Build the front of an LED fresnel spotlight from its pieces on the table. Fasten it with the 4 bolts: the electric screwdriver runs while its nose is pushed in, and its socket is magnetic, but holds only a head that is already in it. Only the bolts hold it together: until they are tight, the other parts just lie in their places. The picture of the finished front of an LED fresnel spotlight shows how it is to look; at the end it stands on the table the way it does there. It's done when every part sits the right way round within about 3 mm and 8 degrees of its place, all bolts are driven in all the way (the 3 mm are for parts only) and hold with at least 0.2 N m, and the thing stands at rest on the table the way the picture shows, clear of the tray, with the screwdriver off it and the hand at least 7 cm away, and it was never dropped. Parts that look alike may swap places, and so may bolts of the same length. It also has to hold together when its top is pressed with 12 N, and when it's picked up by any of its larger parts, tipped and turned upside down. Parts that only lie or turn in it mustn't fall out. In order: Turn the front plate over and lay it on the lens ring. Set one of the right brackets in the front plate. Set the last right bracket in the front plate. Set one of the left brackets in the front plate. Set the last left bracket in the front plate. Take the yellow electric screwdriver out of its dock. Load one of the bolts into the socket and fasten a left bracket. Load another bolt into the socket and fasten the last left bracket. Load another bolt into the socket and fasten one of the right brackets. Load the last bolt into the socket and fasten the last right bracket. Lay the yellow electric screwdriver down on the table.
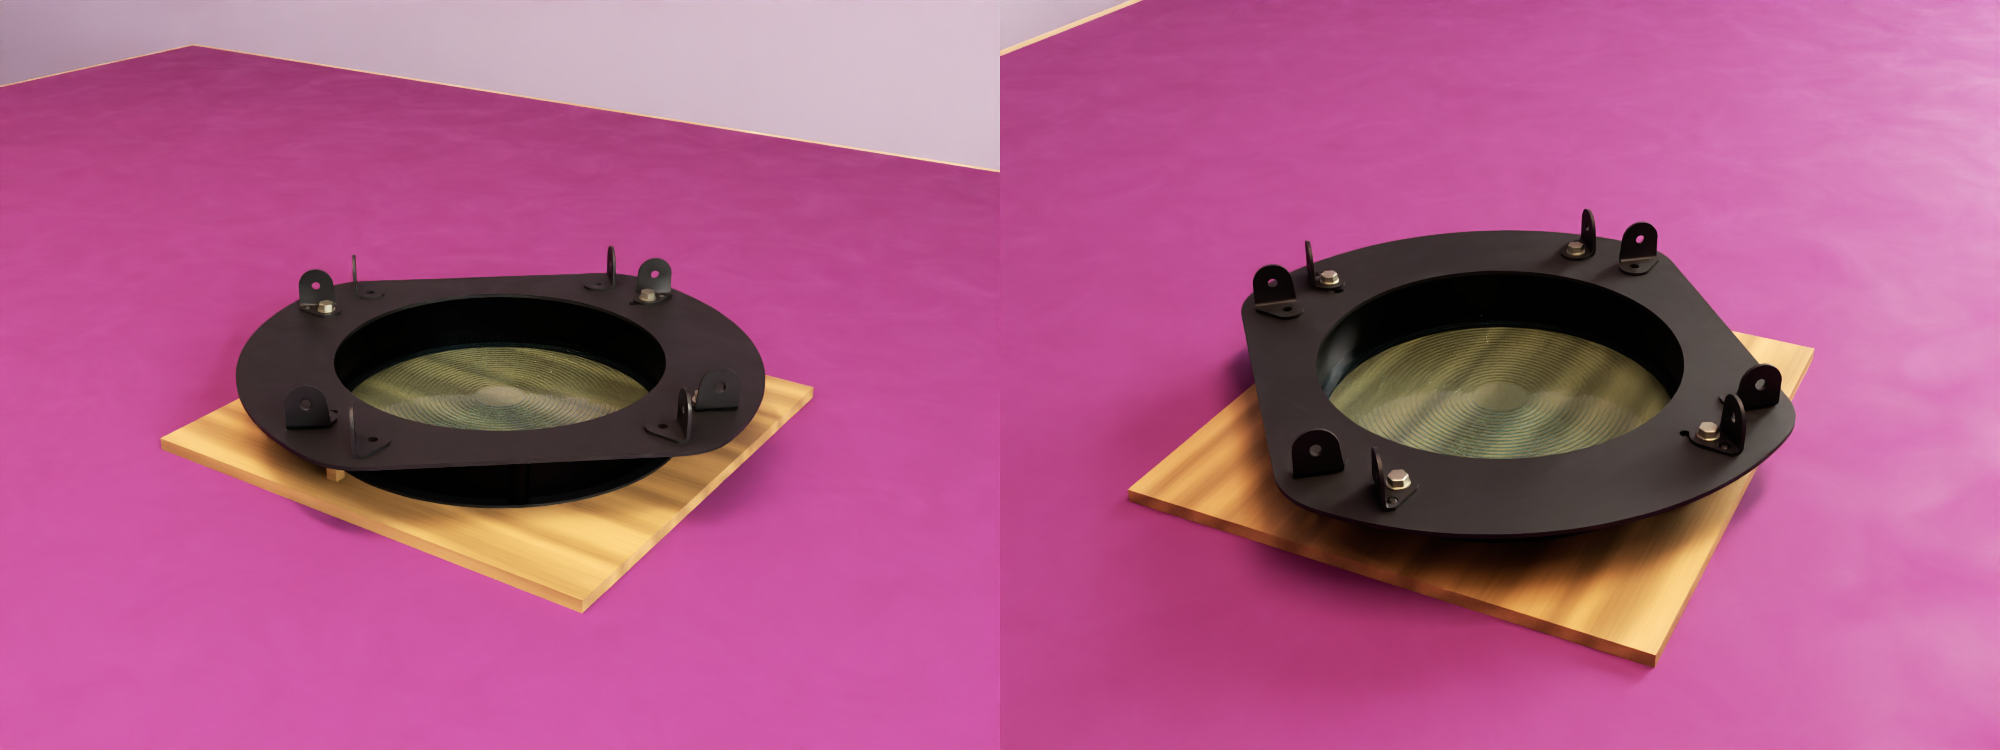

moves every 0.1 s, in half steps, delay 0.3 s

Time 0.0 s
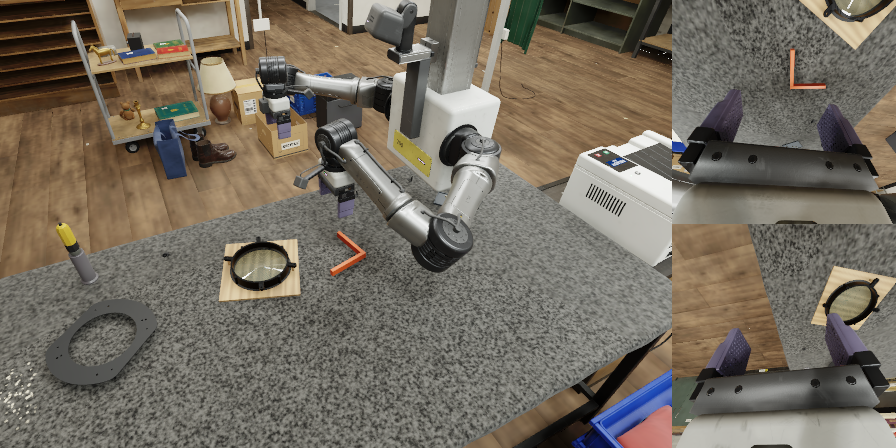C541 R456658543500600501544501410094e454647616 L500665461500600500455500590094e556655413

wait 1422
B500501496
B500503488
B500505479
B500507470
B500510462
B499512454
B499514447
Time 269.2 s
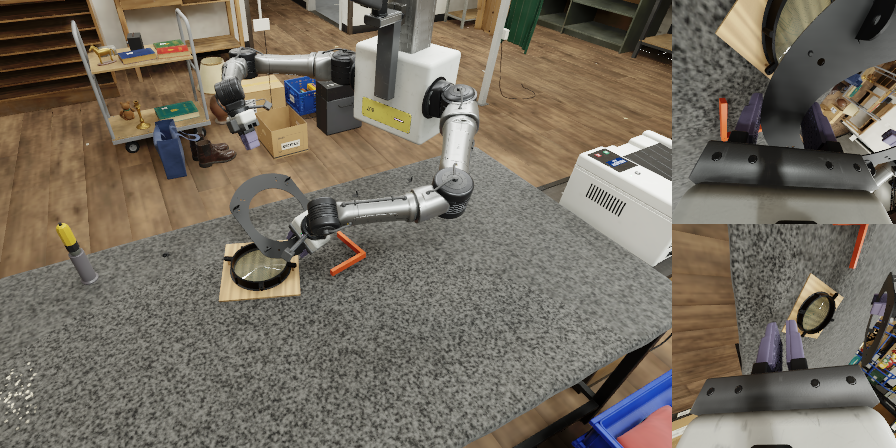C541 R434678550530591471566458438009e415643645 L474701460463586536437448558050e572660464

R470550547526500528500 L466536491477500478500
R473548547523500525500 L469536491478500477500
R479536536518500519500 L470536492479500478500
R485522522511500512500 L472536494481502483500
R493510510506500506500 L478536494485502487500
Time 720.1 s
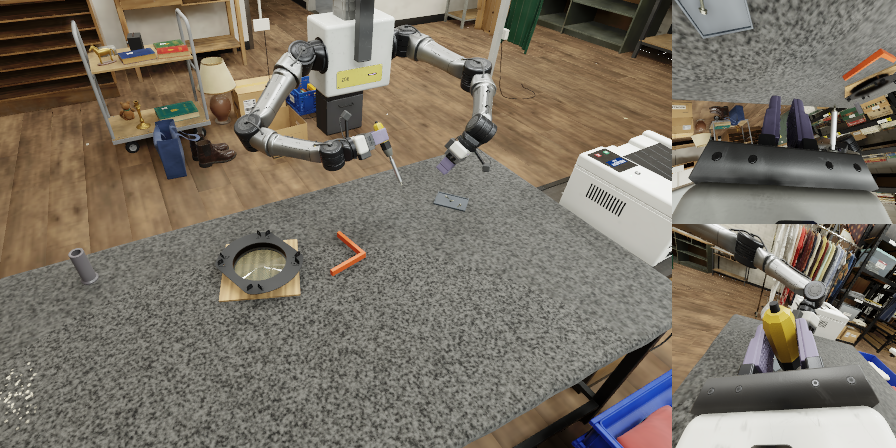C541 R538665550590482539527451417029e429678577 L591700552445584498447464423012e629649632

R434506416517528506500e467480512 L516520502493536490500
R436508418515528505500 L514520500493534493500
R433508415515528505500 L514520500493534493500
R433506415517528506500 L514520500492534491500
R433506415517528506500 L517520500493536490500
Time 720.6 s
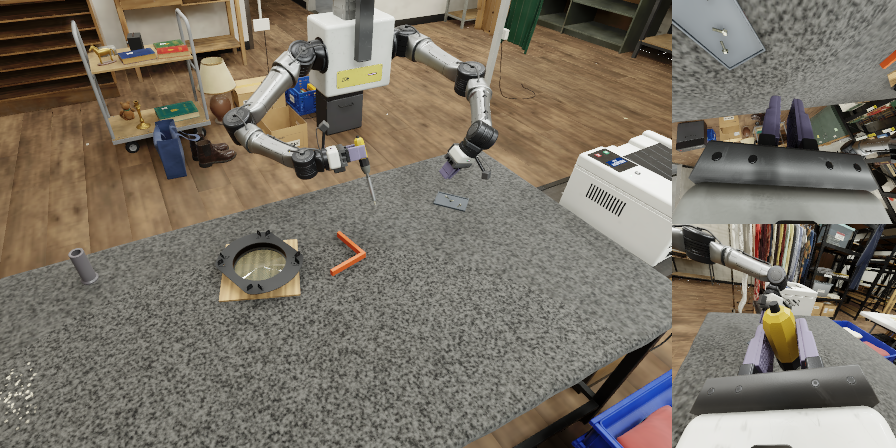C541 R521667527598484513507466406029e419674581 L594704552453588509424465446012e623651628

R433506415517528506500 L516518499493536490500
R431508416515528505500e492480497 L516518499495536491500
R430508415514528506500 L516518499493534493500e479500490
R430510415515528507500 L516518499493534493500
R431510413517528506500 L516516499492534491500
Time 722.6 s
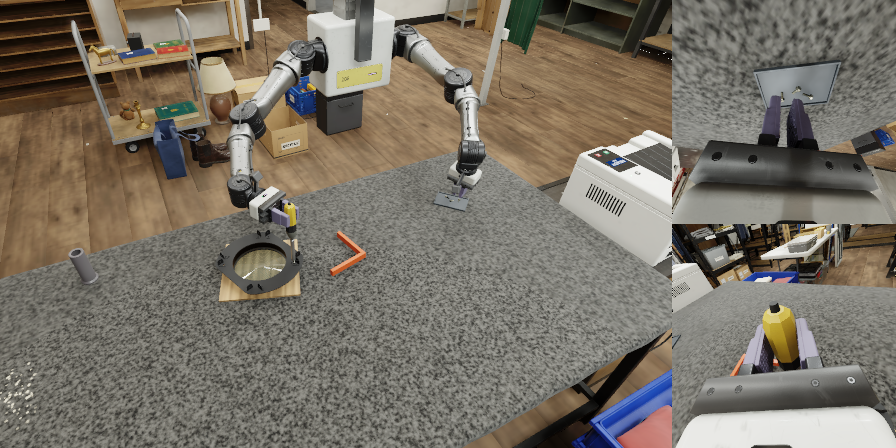C541 R472682466583507445445500416029e427666573 L610723551503599516425492565012e612655623

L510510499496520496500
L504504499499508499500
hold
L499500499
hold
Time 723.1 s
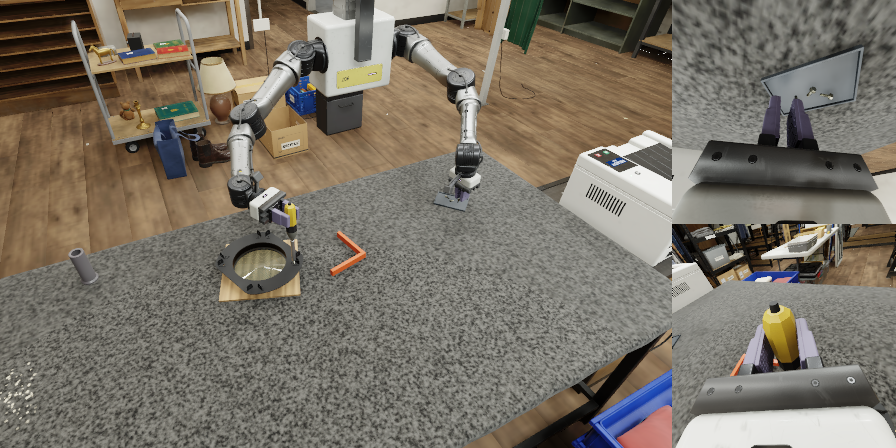C541 R472682466583507445445500416029e428666573 L613727551512599508443500582012e615656624

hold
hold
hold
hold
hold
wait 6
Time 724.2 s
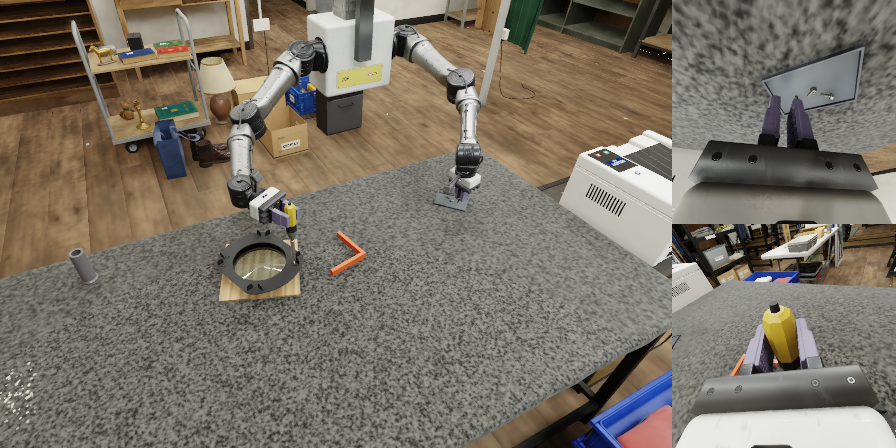C541 R472682466583507445445500416029e428666573 L613727550512599509443499582012e615656624

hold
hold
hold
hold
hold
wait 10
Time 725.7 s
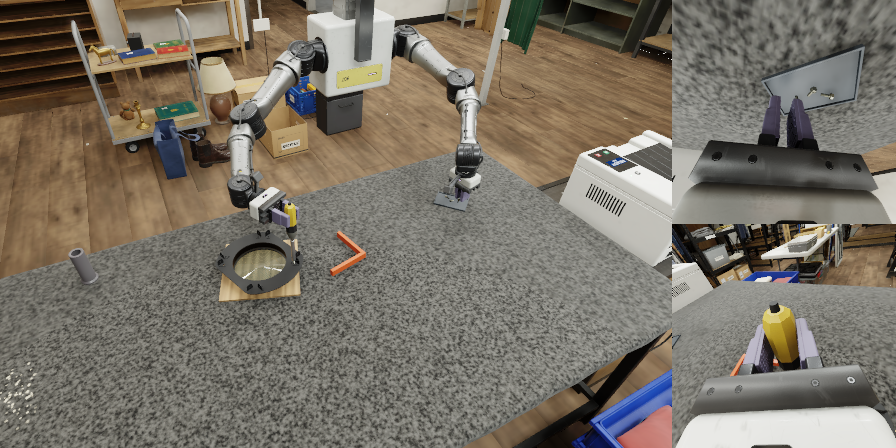C541 R472682466583507445445500416029e428666573 L613727550512599509443499582012e615656624

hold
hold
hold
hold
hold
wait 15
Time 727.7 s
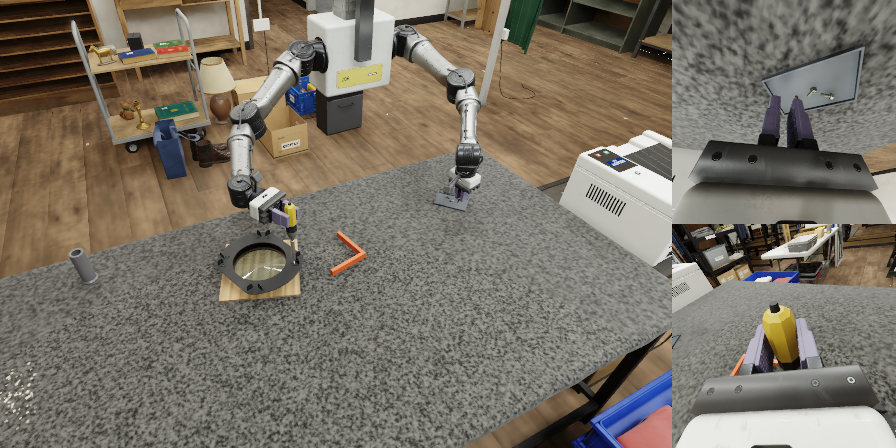C541 R472682466583507445445500416029e428666573 L613727550512599509443499582012e615656624

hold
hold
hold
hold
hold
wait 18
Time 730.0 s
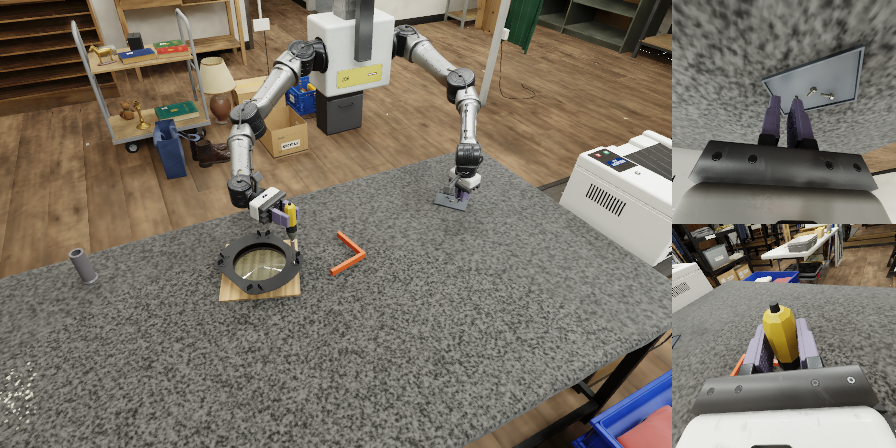C541 R472682466583507445445500416029e428666573 L613727550512599509443499582012e615656624

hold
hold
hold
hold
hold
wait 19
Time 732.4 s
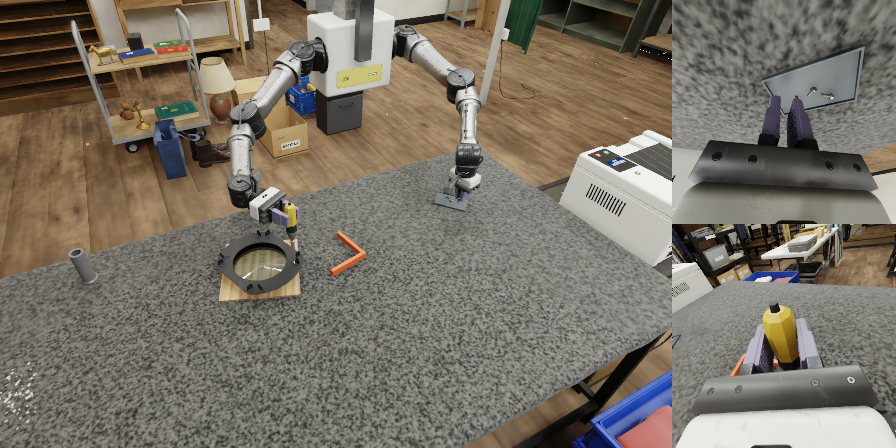C541 R472682466583507445445500416029e428666573 L613727550512599509443499582012e615656624

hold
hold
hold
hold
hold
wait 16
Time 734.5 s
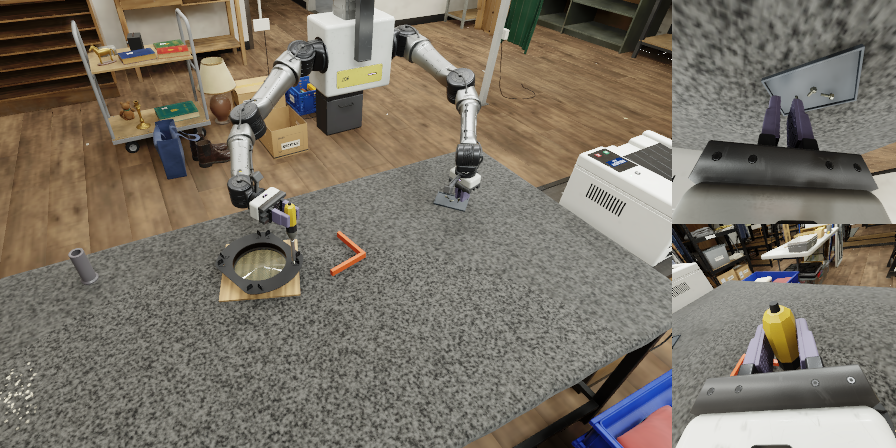C541 R472682466583507445445500416029e428666573 L613727550512599509443499582012e615656624

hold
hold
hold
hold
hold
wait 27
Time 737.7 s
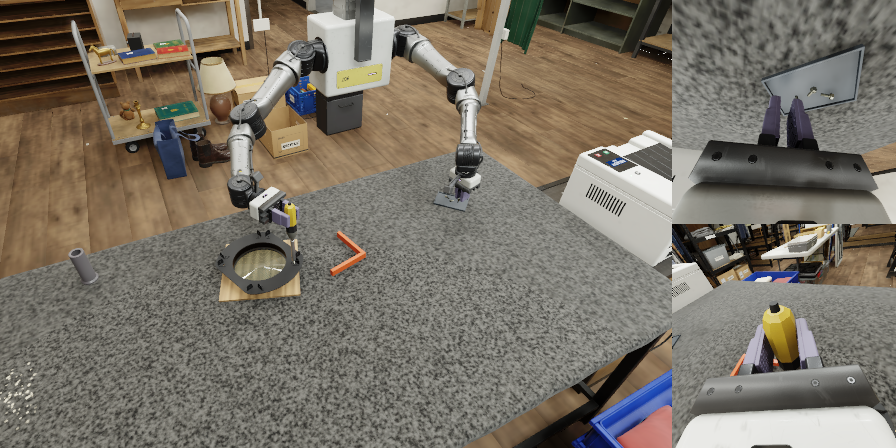C541 R472682466583507445445500416029e428666573 L613727550512599509443499582012e615656624

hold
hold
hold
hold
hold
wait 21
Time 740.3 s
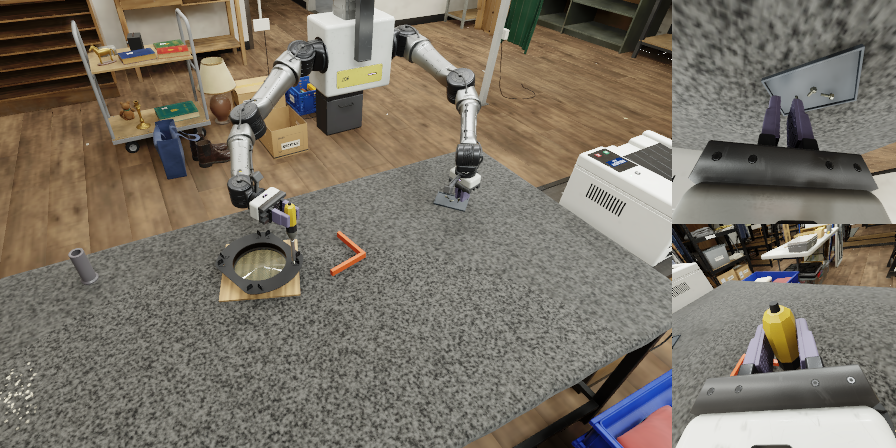C541 R472682466583507445445500416029e428666573 L613727550512599509443499582012e615656624

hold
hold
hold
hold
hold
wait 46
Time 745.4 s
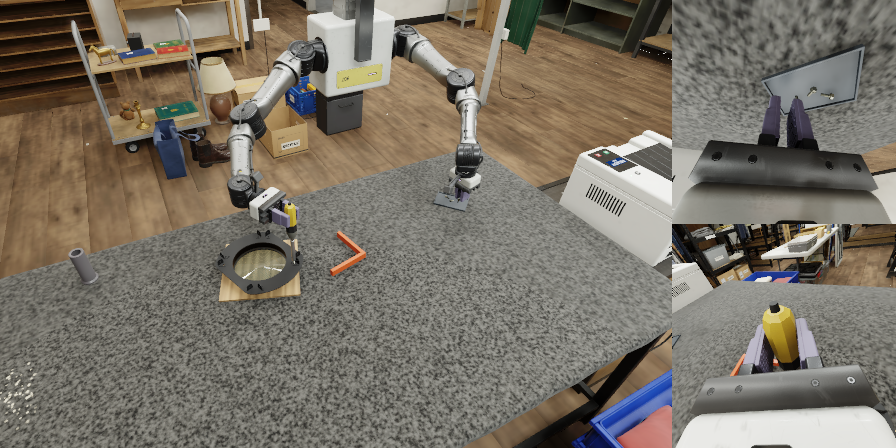C541 R472682466583507445445500416029e428666573 L613727550512599509443499582012e615656624

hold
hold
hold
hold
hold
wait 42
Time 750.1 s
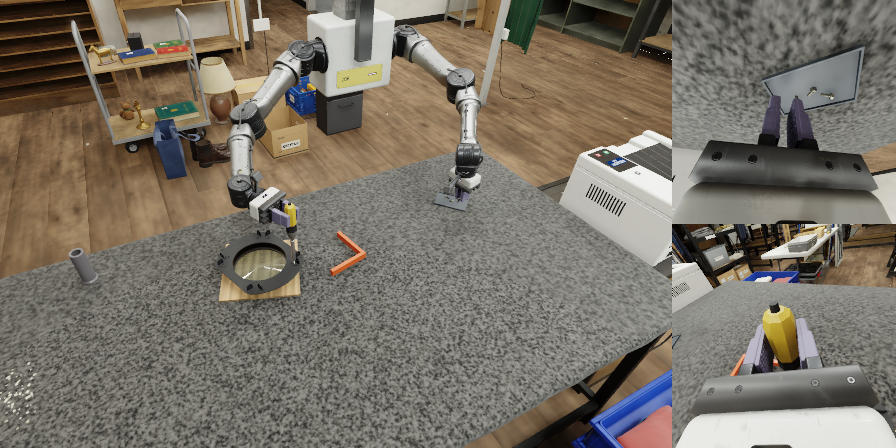C541 R472682466583507445445500416029e428666573 L613727550512599509443499582012e615656624

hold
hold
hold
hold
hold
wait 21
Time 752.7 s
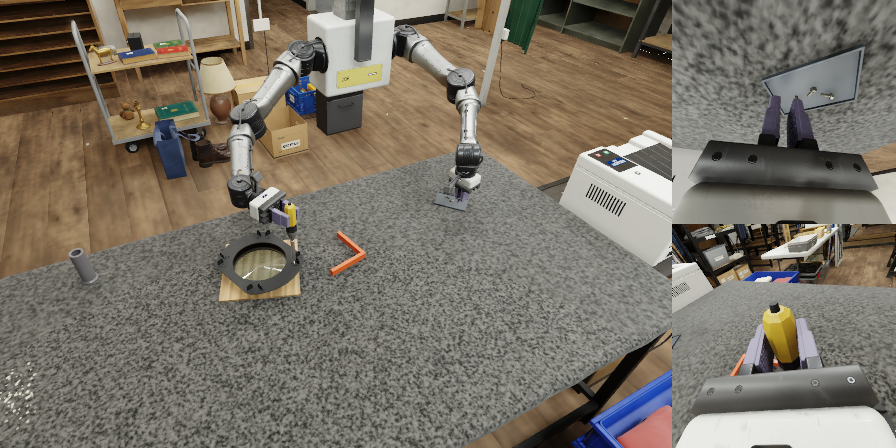C541 R472682466583507445445500416029e428666573 L613727550512599509443499582012e615656624

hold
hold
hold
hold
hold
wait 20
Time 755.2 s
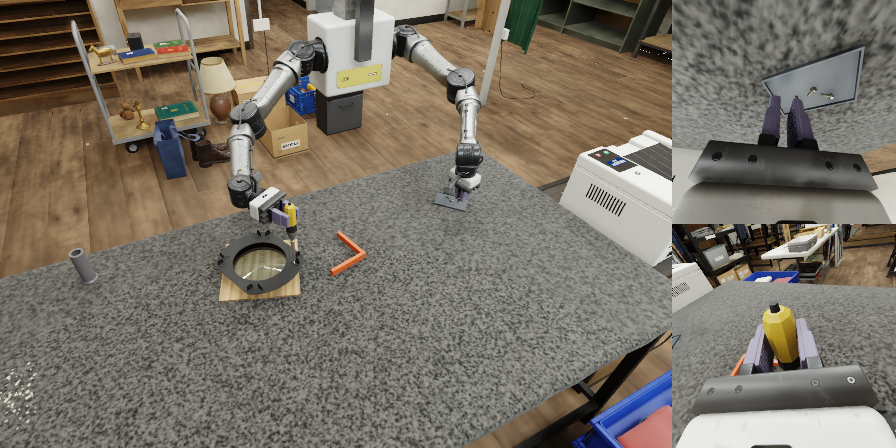C541 R472682466583507445445500416029e428666573 L613727550512599509443499582012e615656624

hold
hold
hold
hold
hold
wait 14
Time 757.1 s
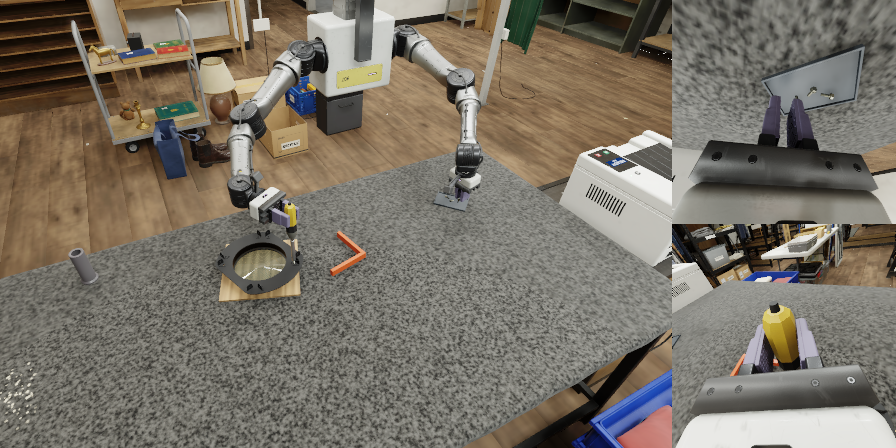C541 R472682466583507445445500416029e428666573 L613727550512599509443499582012e615656624

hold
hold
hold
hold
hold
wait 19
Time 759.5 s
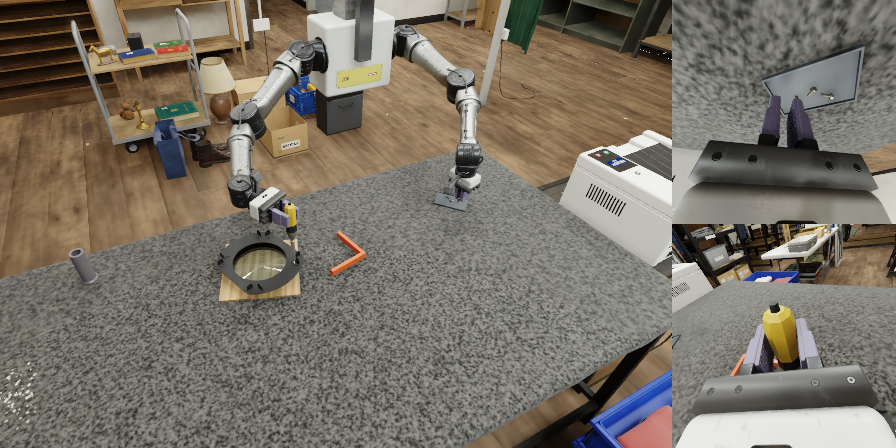C541 R472682466583507445445500416029e428666573 L613727550512599509443499582012e615656624

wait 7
L499500501499496501496
L497500503496484501500
L496500504493472504500
L494500506493466507504
L494500506493466507500e522492512
L494500506493466507500
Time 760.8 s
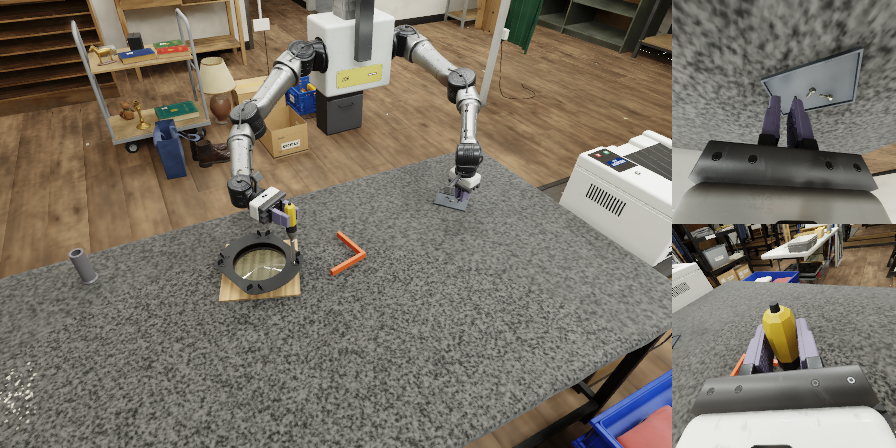C541 R472682466583507445445500416029e428666573 L612727551511599508439500579012e616656625

L496500507493468507500
L496500507493468507500
L496500504493472507500
L496500501496484504500
hold
